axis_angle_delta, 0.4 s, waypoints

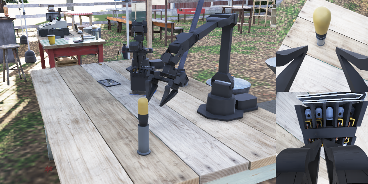R 287 36 154, 6 8 -100, -78 63 0, 2. L 475 627 174, 50 17 -85, 34 -94 1, 61. Camera 897 1484 525, -36 -88 -31, -92 39 -2

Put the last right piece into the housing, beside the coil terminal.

right position: 0.0 0.0 0.0; rotation: -0.76 0.28 0.58 0.4; gripper: 0.8
left position: -0.1 -0.1 -0.1; rotation: -0.37 0.93 -0.01 0.5; gripper: 6.1
